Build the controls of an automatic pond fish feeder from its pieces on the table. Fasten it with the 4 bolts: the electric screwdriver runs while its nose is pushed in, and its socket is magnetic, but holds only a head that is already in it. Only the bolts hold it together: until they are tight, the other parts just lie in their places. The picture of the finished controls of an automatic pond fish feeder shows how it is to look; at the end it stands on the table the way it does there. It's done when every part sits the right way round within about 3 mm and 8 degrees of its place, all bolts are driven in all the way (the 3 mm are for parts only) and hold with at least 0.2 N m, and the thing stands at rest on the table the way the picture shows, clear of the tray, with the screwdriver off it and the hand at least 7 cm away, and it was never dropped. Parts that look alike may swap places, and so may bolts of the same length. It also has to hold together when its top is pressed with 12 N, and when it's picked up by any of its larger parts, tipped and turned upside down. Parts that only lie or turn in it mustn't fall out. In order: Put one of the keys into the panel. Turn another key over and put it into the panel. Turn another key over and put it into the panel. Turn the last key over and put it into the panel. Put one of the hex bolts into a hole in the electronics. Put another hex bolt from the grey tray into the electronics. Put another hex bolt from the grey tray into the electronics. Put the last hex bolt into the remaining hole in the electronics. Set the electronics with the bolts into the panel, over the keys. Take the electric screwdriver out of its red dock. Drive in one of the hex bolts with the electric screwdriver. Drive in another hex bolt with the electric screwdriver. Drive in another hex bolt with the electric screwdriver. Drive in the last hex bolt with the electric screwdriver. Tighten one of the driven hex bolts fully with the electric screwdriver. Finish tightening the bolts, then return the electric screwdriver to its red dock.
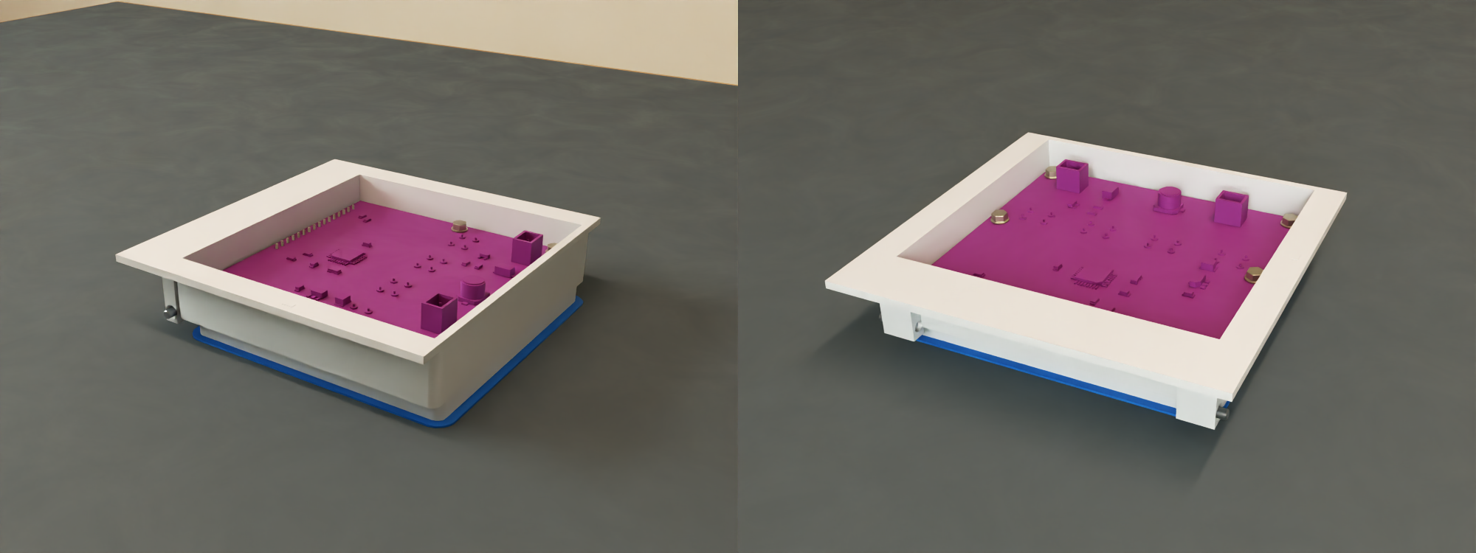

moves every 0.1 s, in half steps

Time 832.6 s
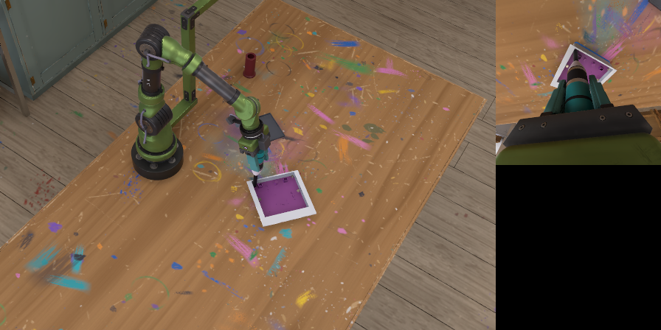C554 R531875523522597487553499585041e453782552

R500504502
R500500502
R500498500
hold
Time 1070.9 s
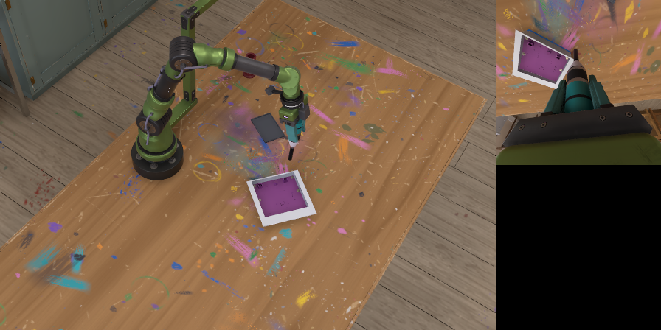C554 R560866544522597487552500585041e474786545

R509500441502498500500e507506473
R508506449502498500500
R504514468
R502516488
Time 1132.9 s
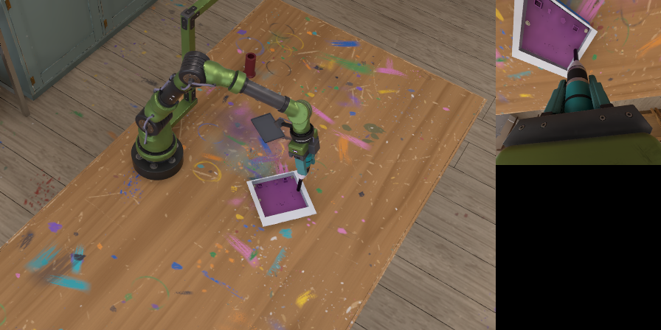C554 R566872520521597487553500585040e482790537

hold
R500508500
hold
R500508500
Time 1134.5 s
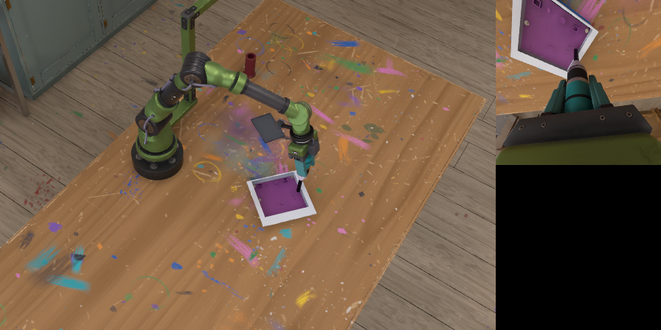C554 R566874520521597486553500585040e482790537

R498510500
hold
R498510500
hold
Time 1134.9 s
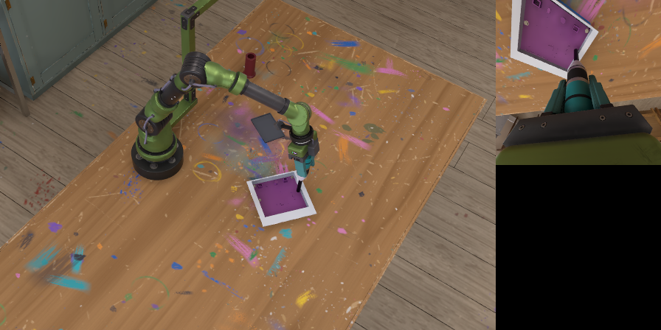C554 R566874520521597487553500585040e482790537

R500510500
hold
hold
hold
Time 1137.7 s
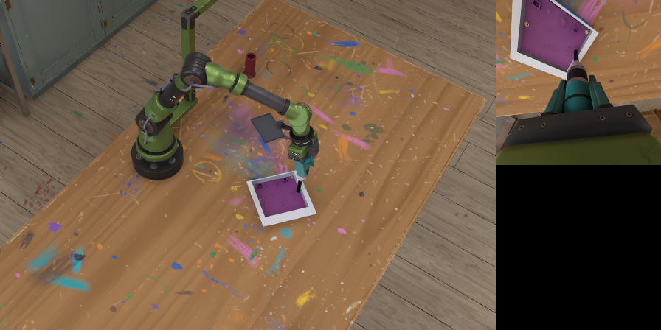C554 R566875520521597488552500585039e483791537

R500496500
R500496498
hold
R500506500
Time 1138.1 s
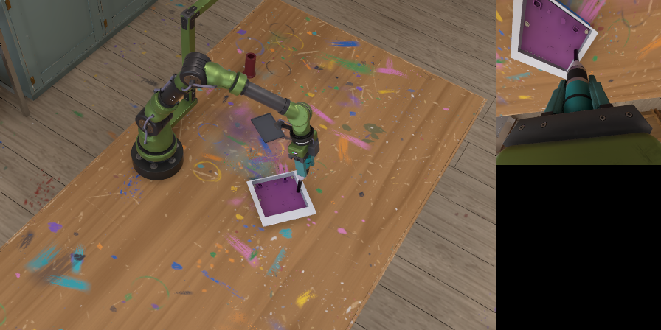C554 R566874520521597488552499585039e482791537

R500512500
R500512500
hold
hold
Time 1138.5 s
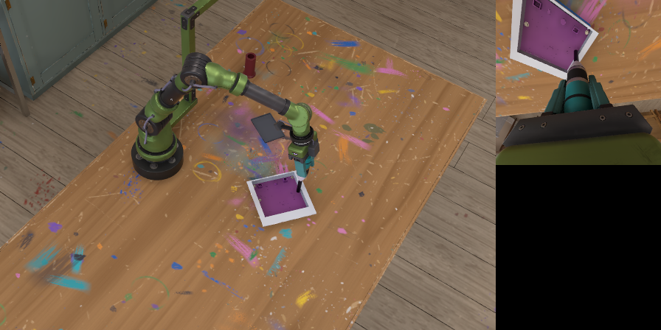C554 R566875520520597488552500585039e483791537

R500508498498502498500
hold
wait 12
R500506498
R502498498
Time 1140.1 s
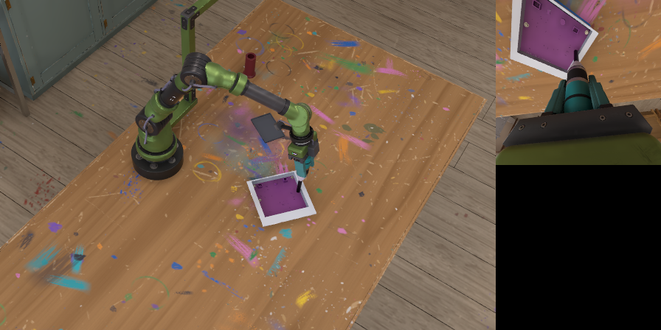C554 R566875520521597488553500585039e483791537

R502490498
R504484499
R502474498
R502458500
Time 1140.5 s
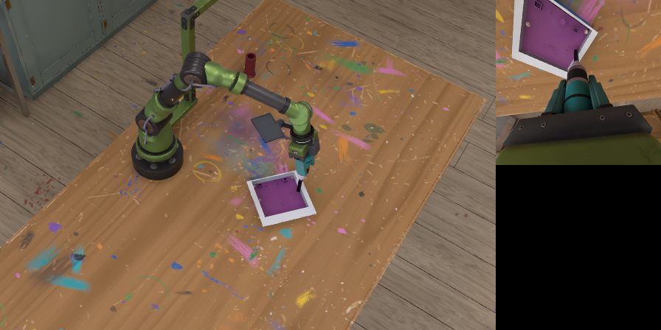C554 R566872520521597487553500585039e482790537

R498456508
R495466527
R488478551
R483490568
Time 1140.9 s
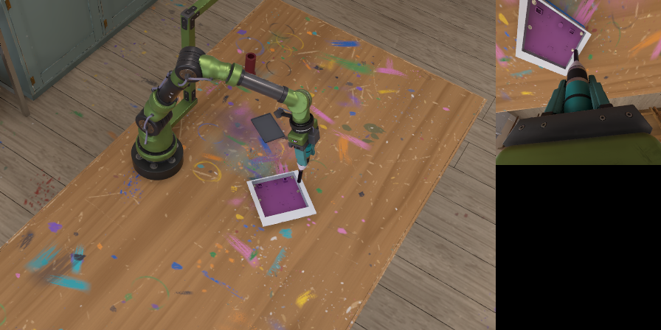C554 R565865525521597487553500585039e478788540

R483496576
R483500578
R483500576
R484500564
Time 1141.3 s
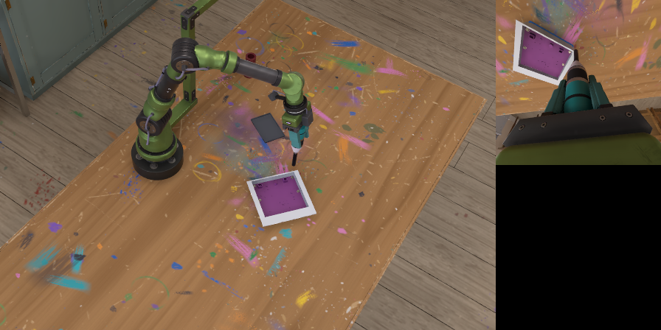C554 R561865542522597487553500585039e475786546

R486500552
R492500533
R497498514
R499498504500500500500
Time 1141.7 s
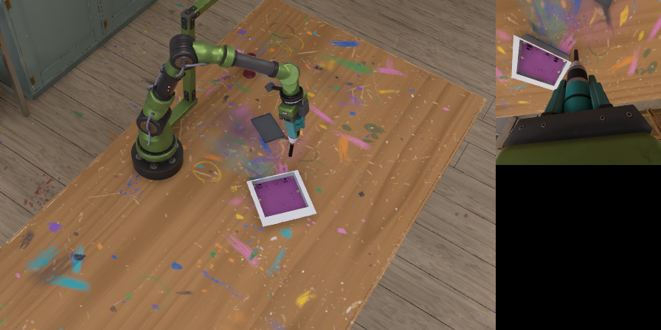C554 R559866549522597487553500585039e474785548

hold
hold
hold
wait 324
R497498495
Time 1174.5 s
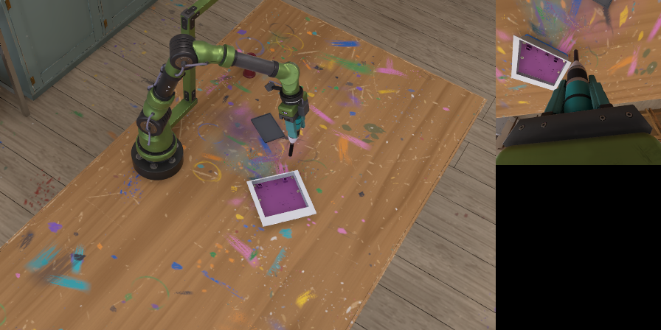C554 R559866550522597487553500585039e474785548

R492498486500498500500
R483498472
R472496454500498500500
R463492440500498502500
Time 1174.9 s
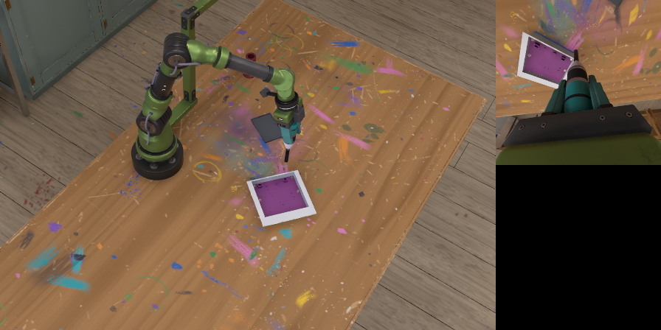C554 R555865542522597487551500586039e470784547

R456494431500496502500
R455496426
R454496424502496502500
R454496424
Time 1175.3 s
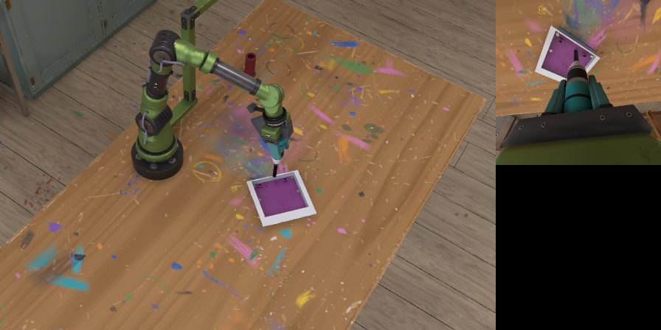C554 R545865526521597489549500587039e462783548

R455498426500498502500
R458502433500496502500
R464504444
R473510458500498500500
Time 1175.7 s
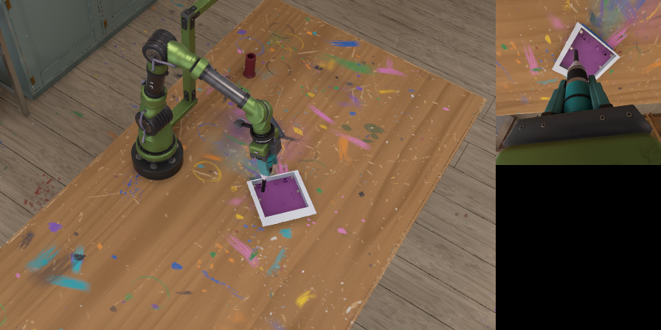C554 R537865513520597489547500588039e458782548

R484518477
R494520491
R500510498
hold
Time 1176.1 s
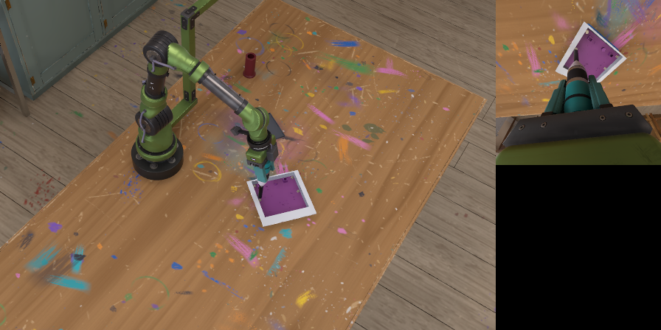C554 R535869510520597489547500588039e459782547

R500498502
hold
hold
hold
R500498500
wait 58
R500500500
R500506500
R502514500
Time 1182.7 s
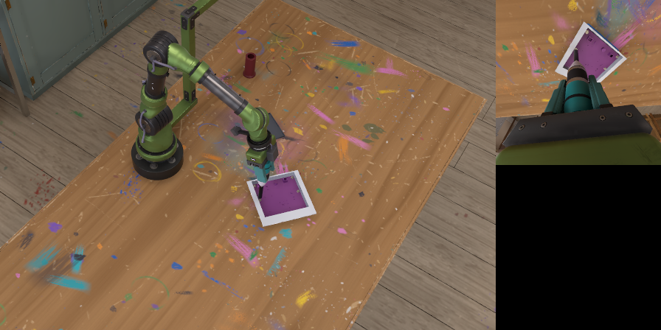C554 R535870510520597489547500588039e459782546

R502516502
R500514500
R498512500
R498508498
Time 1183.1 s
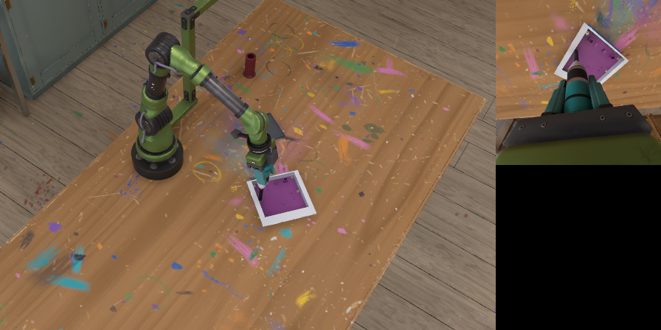C554 R535874510520597489547500588039e461783545

R500508500
R500508500
R500510500
R500512500
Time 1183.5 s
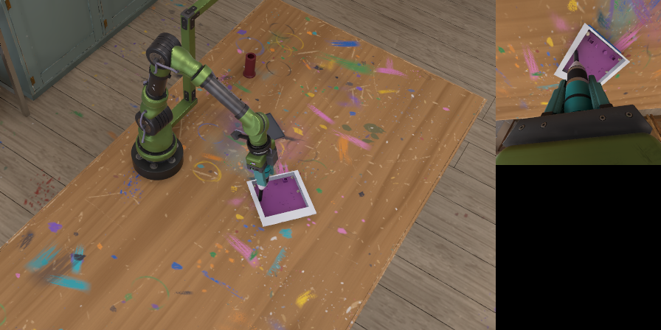C554 R535874510520597489547500588039e461783545

hold
R500508498
hold
hold
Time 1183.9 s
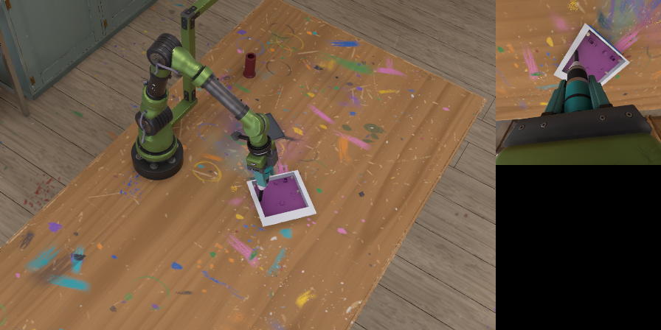C554 R535875510520598490545500589039e462783545

hold
hold
hold
hold
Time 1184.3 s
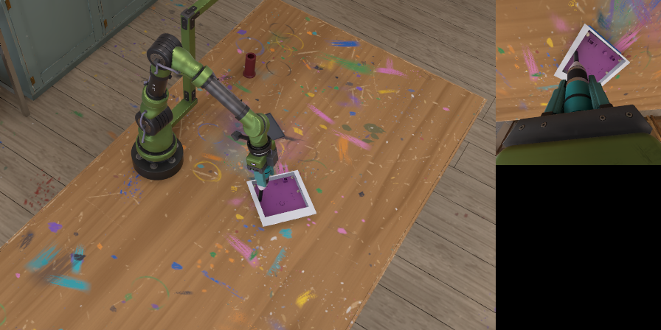C554 R535875510519598490547500588039e462783545

hold
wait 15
R500498500
R500488500
R500482500
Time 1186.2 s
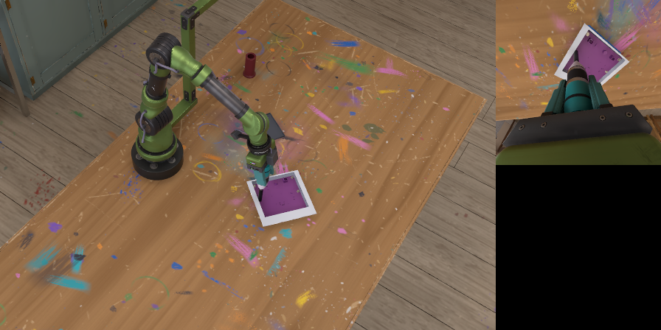C554 R535874510520597490547500588039e461783545

R500472500
R499462506
R497462518500502500500
R489474539500506500500
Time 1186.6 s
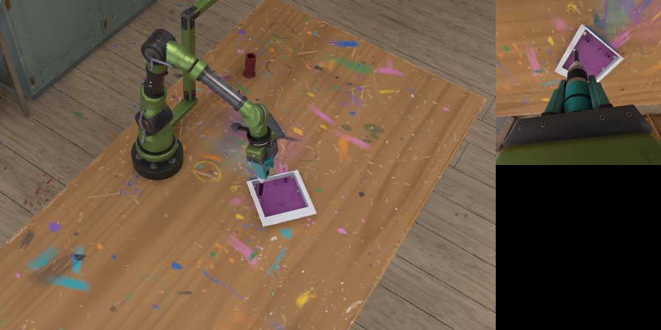C554 R535867513520597489548500588039e458782548

R481490557500510500500
R482504553500508500500
R487512538502506500500
R494514519
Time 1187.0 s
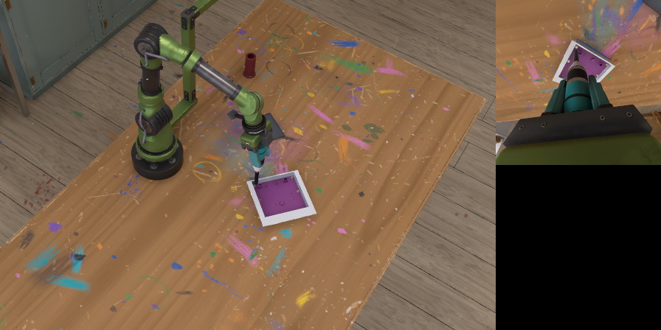C554 R531868523520597488553499585039e452781552

R498508508
R502502500
hold
R500498500
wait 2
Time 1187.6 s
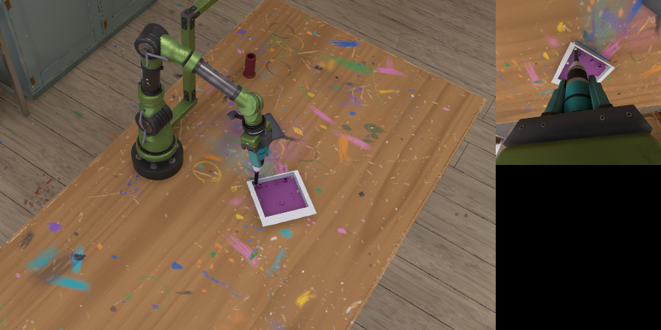C554 R531869523520597489553499585039e453781552

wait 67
R500500500
R498504502
R496510501
R498514502
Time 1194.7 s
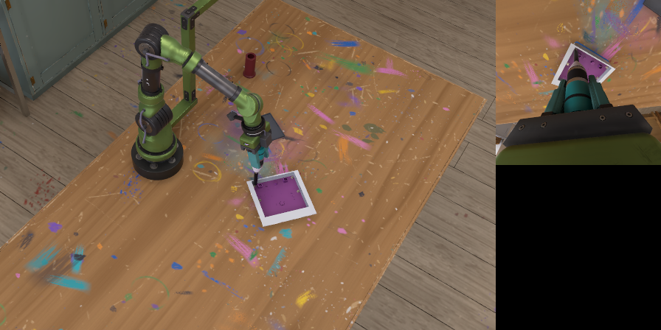C554 R531871523520597489553499585039e453781552

R498518502
R498514502
R498508500
R498508500
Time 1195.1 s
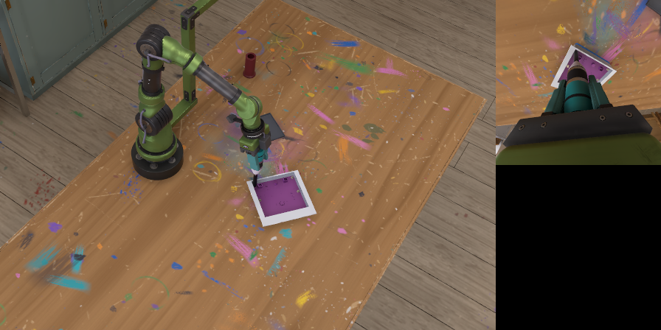C554 R531874523520597489552499585039e454782551

R498512500
R500514500
R500514500
hold
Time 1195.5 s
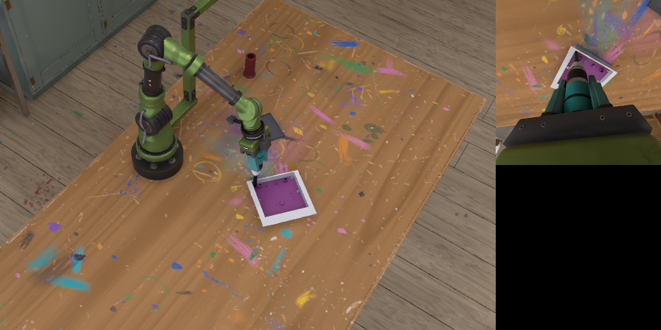C554 R531875523519598489552499586039e455782551

R498508500
hold
hold
hold
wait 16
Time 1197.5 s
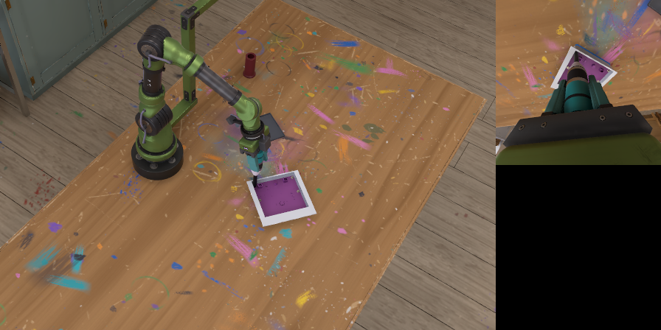C554 R531875523520597489552499585039e455782551

R500506500
R500498500
R500488500
R500482500
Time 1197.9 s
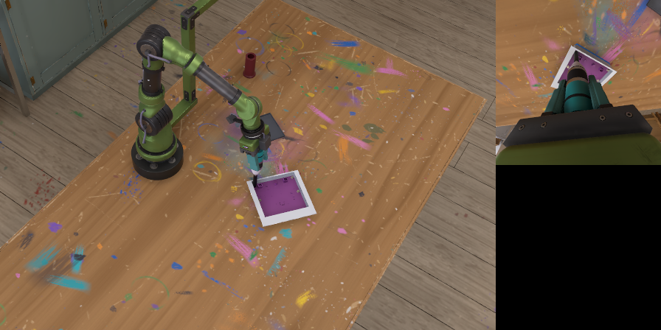C554 R531874523520597489553499585039e454782551

R502474500
R506466501
R517466505
R544474513
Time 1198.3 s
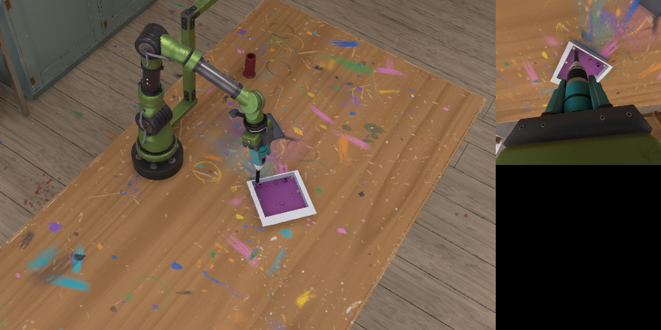C554 R534867524520597488553499585039e453781552

R572484518500500502500
R585492524
R586496529
R582498528e566518466
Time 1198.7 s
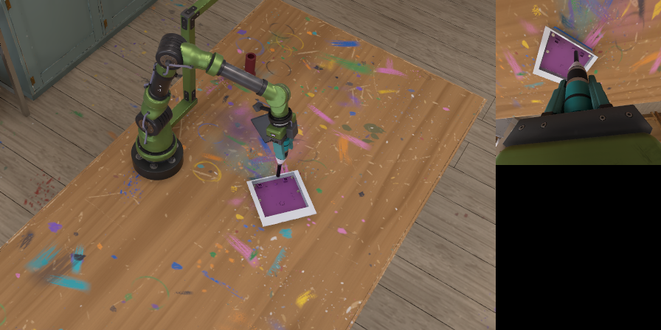C554 R552866530518598488553500585039e466784546

R574500520
R557506513
R539512510
R518510503502500500500
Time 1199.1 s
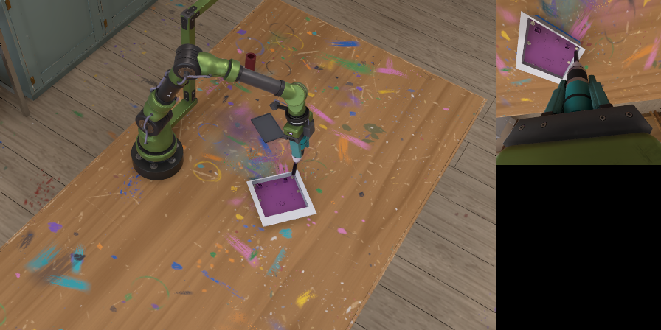C554 R563868533519598488553500585039e477788541

R504506501
hold
hold
hold
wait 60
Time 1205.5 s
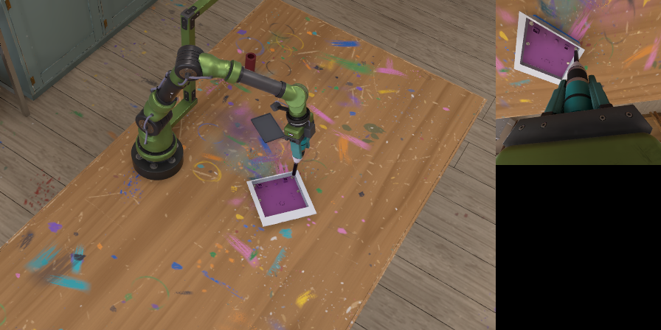C554 R563869533518598489553500585039e478788540

R500502502
R497508504
R495514503
R494516501
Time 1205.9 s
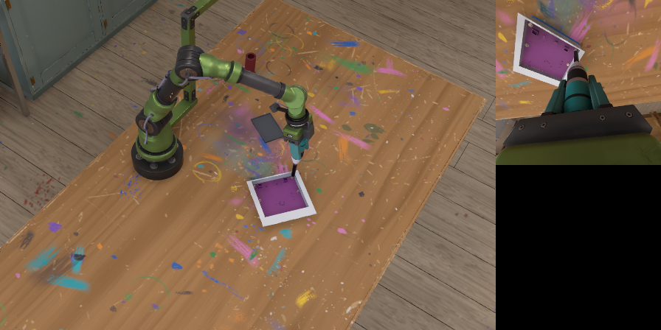C554 R562871533518598489553500585039e478788540

R496516501
R498512500
R500510502
R500510502
